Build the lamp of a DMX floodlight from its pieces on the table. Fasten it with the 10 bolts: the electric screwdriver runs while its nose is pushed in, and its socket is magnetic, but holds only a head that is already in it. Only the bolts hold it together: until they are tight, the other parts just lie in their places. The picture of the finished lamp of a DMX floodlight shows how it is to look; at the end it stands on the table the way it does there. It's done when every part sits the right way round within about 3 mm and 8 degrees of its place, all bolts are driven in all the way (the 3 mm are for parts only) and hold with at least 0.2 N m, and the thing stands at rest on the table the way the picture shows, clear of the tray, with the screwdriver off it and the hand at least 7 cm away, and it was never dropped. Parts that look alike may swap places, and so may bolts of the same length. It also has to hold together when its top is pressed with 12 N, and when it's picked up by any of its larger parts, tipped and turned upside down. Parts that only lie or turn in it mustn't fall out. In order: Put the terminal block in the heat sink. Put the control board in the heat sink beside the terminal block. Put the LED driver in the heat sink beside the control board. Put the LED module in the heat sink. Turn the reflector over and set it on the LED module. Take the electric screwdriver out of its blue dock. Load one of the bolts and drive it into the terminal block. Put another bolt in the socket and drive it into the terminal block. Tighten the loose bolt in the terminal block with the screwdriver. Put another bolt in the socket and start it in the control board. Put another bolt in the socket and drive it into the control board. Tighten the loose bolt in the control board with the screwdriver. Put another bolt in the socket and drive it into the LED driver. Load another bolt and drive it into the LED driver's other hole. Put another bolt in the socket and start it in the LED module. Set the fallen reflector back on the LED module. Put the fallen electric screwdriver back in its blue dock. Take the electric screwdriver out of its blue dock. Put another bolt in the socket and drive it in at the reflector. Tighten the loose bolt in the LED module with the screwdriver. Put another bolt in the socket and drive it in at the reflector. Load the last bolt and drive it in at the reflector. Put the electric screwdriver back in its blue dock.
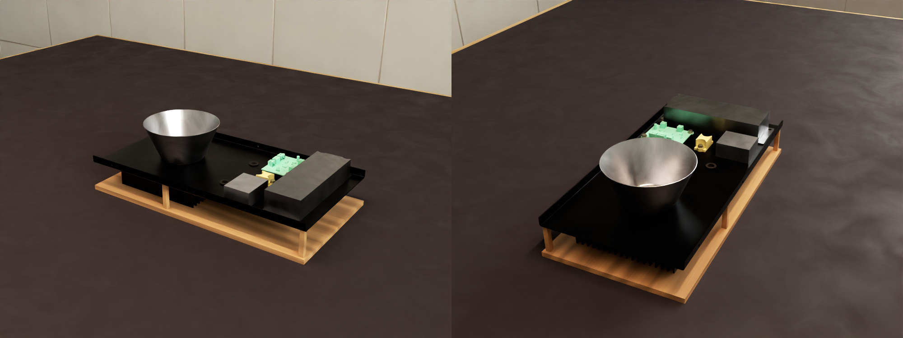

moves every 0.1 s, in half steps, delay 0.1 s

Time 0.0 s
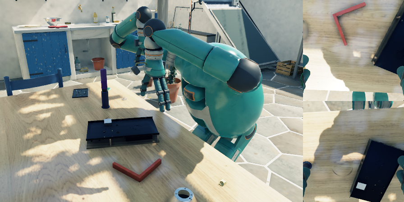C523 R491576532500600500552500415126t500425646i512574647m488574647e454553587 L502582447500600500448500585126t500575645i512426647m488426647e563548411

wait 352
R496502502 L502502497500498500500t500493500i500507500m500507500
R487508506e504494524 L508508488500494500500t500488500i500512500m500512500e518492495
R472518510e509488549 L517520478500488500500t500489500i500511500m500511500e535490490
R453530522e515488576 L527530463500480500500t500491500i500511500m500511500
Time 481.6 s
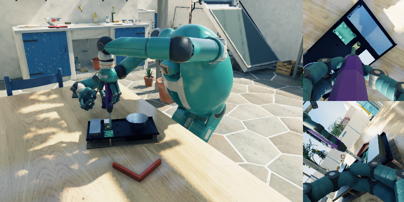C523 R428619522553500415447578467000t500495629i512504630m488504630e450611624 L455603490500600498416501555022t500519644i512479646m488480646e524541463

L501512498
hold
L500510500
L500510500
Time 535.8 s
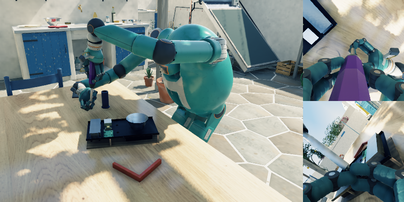C523 R428620522552504415446578470000t500495629i512504630m488504630e448609627 L433585515481596520418473551023t500519645i512479646m488481646e511546474

R498498503525500516500 Lt500485494
R499498502523500515500 Lm500510497
R499498502 L501490498
L502484497
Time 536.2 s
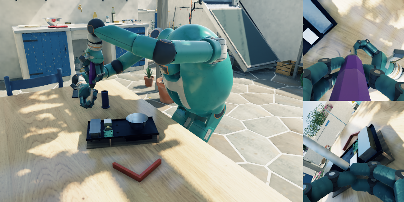C523 R428620522550524417436575484000t500495629i512504630m488504630e444603631 L433585515481596520418473551023t500519645i512479646m488481646e511546474

L502480497
L504478498
R500502500 L508480503
Rt500502499 L508484505
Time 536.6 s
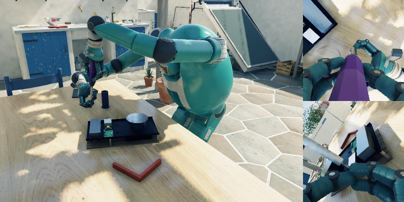C523 R428620523550526417436575485000t500495628i512503629m488504630e443603631 L433582514481596520418473551023t500519645i512479646m488480646e511545474

L507492504
hold
hold
L500498500
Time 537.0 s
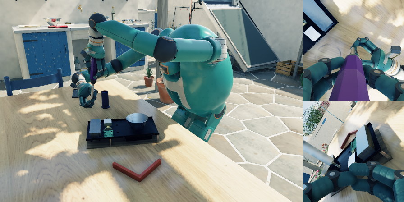C523 R428620523550526417436575485000t500495628i512503629m488504630e443603631 L435580515480596520418473551023t500519645i512479646m488480646e512544474

hold
hold
hold
hold
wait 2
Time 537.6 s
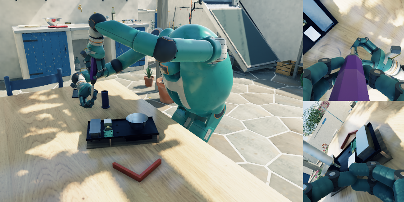C523 R428620522550526417436575485000t500495628i512503629m488504630e444603631 L434580515481596520418473551023t500519645i512479646m488480646e512544474

hold
hold
hold
hold
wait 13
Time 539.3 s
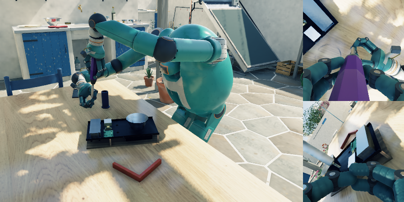C523 R428620522550526417436575485000t500495628i512503629m488504630e444603631 L434580515481596520418473551023t500519645i512479646m488480646e512544474

hold
hold
hold
hold
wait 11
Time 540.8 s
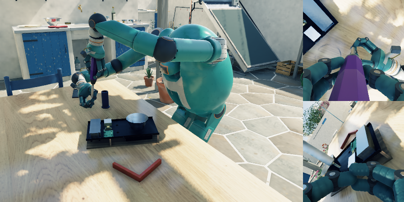C523 R428620522550526417436575485000t500495628i512503629m488504630e444603631 L434580515481596520418473551023t500519645i512479646m488480646e512544474

hold
hold
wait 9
R497496508 L504500493498500499500
R490492520502500501500 L511502483497500498500
